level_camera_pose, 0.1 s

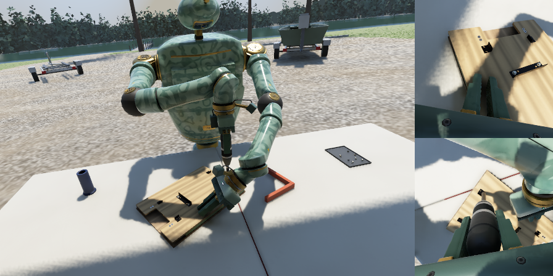R 31 356 656, -1 100 -1, 5 -1 -100, 35. L -60 498 525, -78 61 -16, -20 0 98, 10. Base. Camera 534, -4 44 90, 100 9 0
R508589414499600499505499400035 L485625381422561484480500598010 B500500500

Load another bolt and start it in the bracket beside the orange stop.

R508589414500600499505499400000 L485626381423562484480500598010
